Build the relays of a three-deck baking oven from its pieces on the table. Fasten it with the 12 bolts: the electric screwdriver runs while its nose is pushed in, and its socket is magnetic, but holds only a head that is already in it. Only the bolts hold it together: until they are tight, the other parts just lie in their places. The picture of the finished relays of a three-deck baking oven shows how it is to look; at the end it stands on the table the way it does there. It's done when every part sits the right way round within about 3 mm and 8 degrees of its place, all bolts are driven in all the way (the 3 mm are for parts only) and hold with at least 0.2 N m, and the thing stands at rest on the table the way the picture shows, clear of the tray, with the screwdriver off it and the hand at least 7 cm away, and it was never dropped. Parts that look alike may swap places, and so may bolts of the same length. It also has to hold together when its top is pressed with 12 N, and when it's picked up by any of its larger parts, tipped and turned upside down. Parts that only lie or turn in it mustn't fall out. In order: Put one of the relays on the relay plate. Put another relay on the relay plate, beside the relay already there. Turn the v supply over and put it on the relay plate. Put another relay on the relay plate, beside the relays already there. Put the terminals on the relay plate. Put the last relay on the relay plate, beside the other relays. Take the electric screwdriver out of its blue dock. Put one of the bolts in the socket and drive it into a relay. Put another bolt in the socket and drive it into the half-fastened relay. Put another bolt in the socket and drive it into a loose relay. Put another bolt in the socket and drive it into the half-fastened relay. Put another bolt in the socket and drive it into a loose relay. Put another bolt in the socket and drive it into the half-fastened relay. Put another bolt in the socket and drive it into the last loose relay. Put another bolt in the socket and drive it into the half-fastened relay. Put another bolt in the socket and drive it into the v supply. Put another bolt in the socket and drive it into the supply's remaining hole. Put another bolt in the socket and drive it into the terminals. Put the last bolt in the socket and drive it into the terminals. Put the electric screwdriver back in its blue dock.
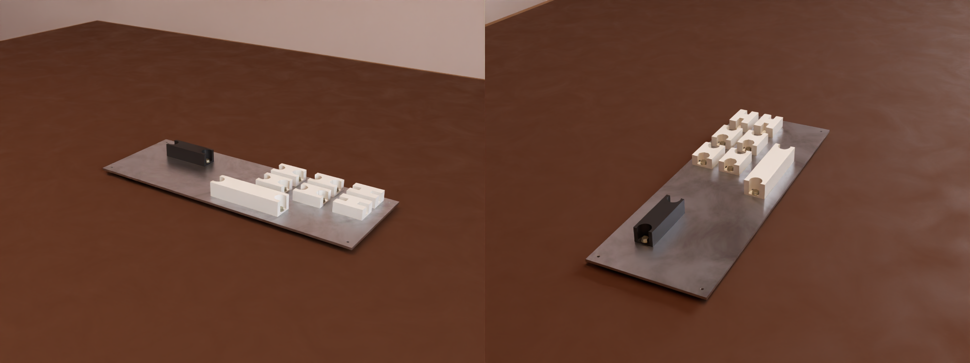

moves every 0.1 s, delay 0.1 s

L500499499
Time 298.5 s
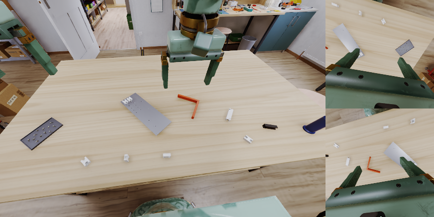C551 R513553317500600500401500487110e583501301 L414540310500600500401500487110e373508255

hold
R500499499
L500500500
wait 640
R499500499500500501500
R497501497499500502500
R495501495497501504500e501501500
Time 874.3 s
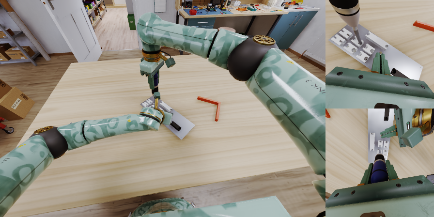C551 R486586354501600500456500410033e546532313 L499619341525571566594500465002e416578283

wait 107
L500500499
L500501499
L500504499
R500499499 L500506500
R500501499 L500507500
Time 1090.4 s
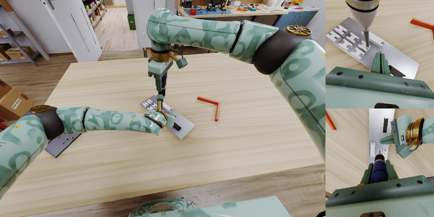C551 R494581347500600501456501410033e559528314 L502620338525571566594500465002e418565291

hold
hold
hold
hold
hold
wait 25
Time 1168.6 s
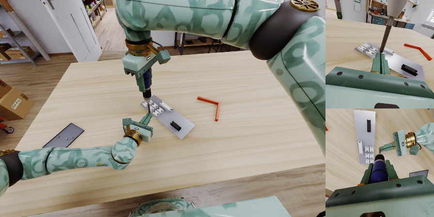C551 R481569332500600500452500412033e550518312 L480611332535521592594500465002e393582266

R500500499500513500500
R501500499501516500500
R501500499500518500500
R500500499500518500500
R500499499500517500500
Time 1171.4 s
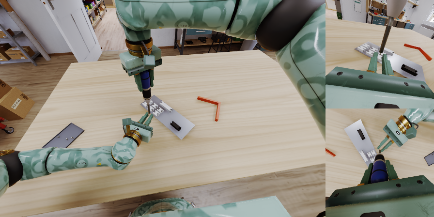C551 R481568332500600500418500443033e550513310 L480611332535520592594500465014e393582266

R503490509
R504492510
R504496508
R503498504
hold
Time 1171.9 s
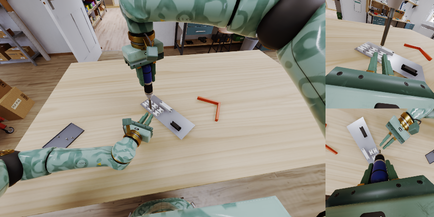C551 R482566336500600500418500443033e550513310 L480611332535520592594500465014e393582266

hold
hold
hold
hold
hold
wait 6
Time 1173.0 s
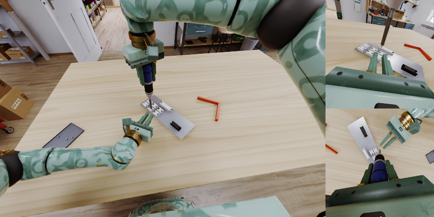C551 R482566336500600500418500443033e550513310 L480611332535520592594500465014e393582266

hold
hold
hold
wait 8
L501499499
L499498497
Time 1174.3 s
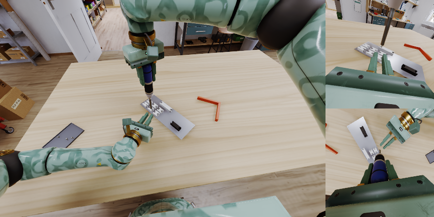C551 R482566336500600500418500443033e550513310 L480611332535520592594500465014e393582266

R501497499 L495497494499499500503
R503498500500498500500 L488497490497497501500
R507499502500496500500 L481497488494494502495
R514503505500492500500 L471499488490489503500e487495490
R521507509500487500500 L461501489486485504500
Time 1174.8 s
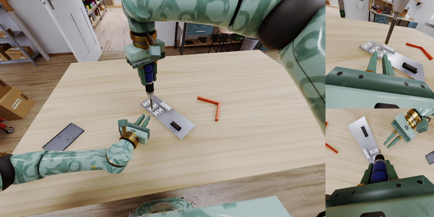C551 R484566337500600500421500439033e553514311 L474610327528527592596499471012e389581262

R527512512500482500500 L454504489481481504500
R532517515500479499500 L450505489478477503500
R534520516500480499500 L446506489476475501500e492498492
R533519515500482500500 L445506489474474499500
R526516512500486500500 L444505488474474497500
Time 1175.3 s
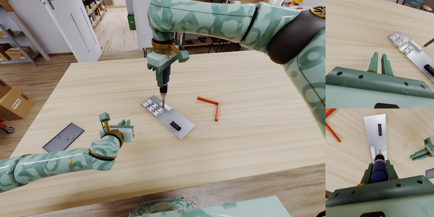C551 R500575345501600500445501416033e567525313 L448612321494561579600499509012e382579256

R518512508500491500500 L445504485475474495500
R509507504 L445504484476474492500
R504502501500499500500 L446503484476474490500
R501499500 L448504485477474488500
L451507486479474486500
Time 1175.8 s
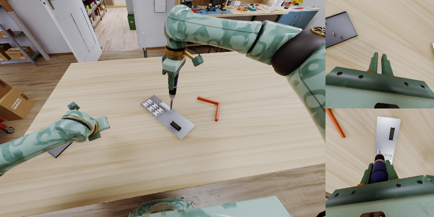C551 R507580348501600500456500410033e570529313 L420615313478590537585500553012e372568250

L452508487481475484500
L453506489484478485500
L457506489489483487500
L462508490493487490500
L469508492495492494500
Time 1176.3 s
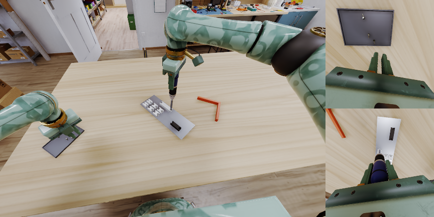C551 R507581348500600500455500410033e570529313 L396619307496600503558500581012e365560240

L478506495498496498500
L487505497499498500500
L493503498
L498501499500500500500
hold
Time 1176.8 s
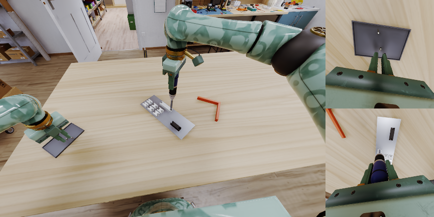C551 R507580348501600500455500410033e570529313 L387622305500600499553501585012e364559237

L500499499
hold
hold
hold
hold
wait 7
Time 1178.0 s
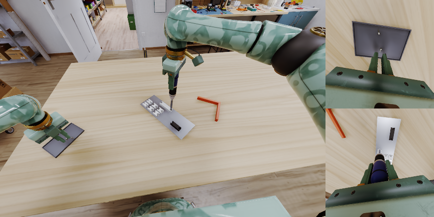C551 R507580348501600500455500410033e570529313 L387622305500600499553501585012e364559237

hold
hold
hold
hold
hold
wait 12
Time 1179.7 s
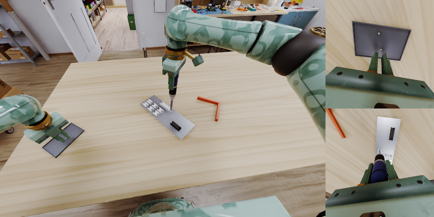C551 R507580348501600500455500410033e570529313 L387622305500600499553501585012e364559237

hold
hold
hold
hold
hold
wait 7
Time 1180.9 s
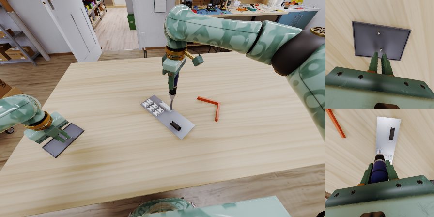C551 R507580348501600500455500410033e570529313 L387622305500600499553501585012e364559237

hold
hold
hold
hold
hold
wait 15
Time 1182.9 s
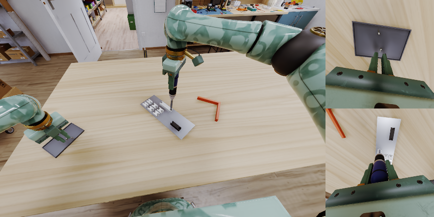C551 R507580348501600500455500410033e570529313 L387622305500600499553501585012e364559237

hold
hold
hold
hold
hold
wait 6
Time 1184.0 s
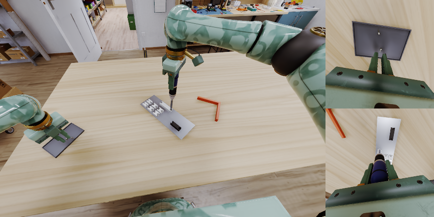C551 R507580348501600500455500410033e570529313 L387622305500600499553501585012e364559237

hold
hold
hold
hold
hold
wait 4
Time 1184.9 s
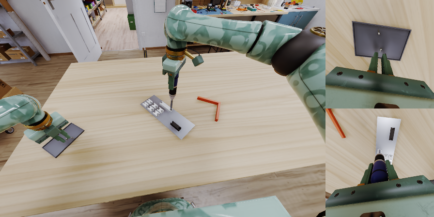C551 R507580348501600500455500410033e570529313 L387622305500600499553501585012e364559237

L499500500
L498499501
L496501502
L494503504
L494506504
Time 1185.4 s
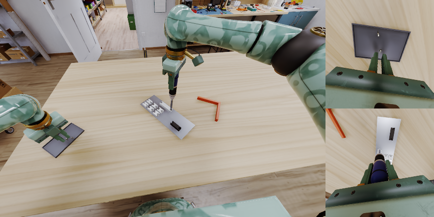C551 R507580348501600500455500410033e570529313 L385623306500600499553501585012e364559237

L495507503500501500500
L498507500
L500506499
L500504499
L500502499
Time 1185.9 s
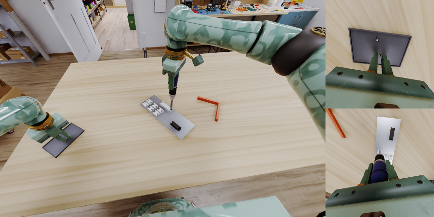C551 R507580348501600500455500410033e570529313 L384627307500600499554501584012e365561238

hold
hold
L500499500501500500489
hold
hold
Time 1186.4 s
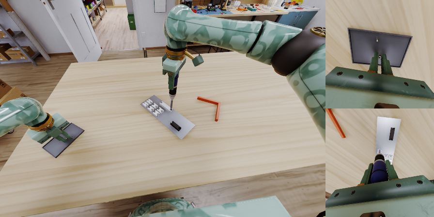C551 R507580348501600500455500410033e570529313 L384627307500600500554500584006e365561238

L500499499
hold
hold
L499499500
L497498500
L496498499
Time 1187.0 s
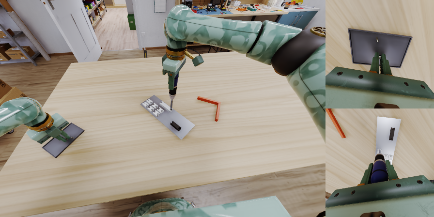C551 R507580348501600500455500410033e570529313 L383627307500600500554500584006e365561238

L496499499500501500500
L497500499
hold
L499500499500500500514
L500500499500500500505
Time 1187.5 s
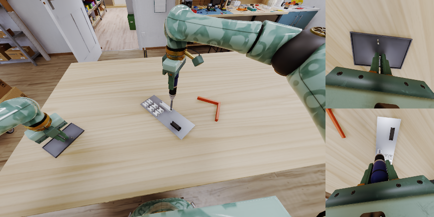C551 R507580348501600500455500410033e570529313 L382627307500600500555500584008e365560237

hold
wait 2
L501499499
L503499498
L505499496
L506499495
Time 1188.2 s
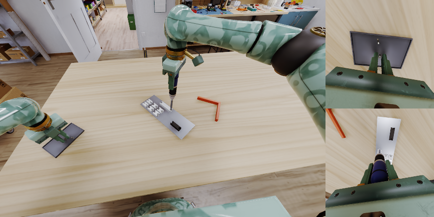C551 R507580348501600500455500410033e570529313 L382627307500600500555500584011e365560237

L505499496
hold
hold
hold
L501499499
hold
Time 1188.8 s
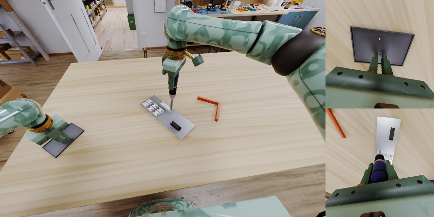C551 R507580348501600500455500410033e570529313 L384627305500600500555500584011e364560237

hold
hold
hold
hold
hold
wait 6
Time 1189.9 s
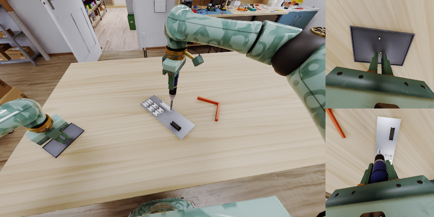C551 R507580348501600500455500410033e570529313 L385627305500600500555500584011e364560237

hold
R500499500 L500500500
R500501500
R500503500 L500501500
R499504499 L500501499500500500489
R499504499
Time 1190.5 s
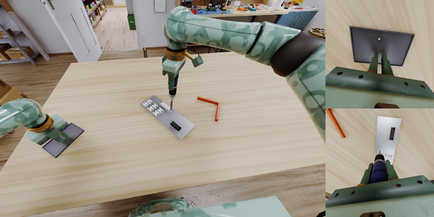C551 R507582348501600500455500410033e570530313 L384627305500600500555500584007e365560237

R500504499
R500504500
R501503500
R501502500 L501499500
hold
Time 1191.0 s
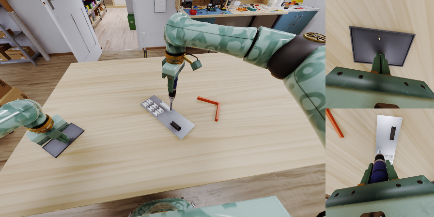C551 R507585349501600500455500410033e570531313 L384627305500600500555500584002e365560237

R501499500 L502496500500501501500
R501499500 L503494501
L508490503501503501500
R500500499 L514487506502506502500
L523485510504509504500
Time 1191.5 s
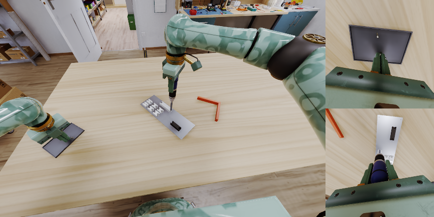C551 R507585349500600500455500410033e570532313 L387624307499600501558500582002e365560239

R501500498501499500500 L532485513505512506500
R501500499 L538487515506515507500
R500499499 L543490516507518507500
L546493518508519507500
R500499500 L548495520509519506500
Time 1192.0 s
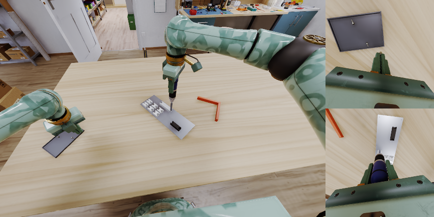C551 R507586348500600501456501410033e570532313 L403618313490599511575500566002e369564247

L549497520510519505500
L549499520511520505500
R500499499 L549500520511520505500
L550501521511520504500
L551500521512520502500
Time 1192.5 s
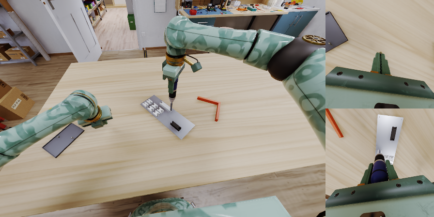C551 R507586348500600500456501410033e570532313 L429617325487594533594501535002e381573261

L551499520512520501500
L550498519512520501500
L550498519512520500500
L551498519512520499500
L551497518512519498500
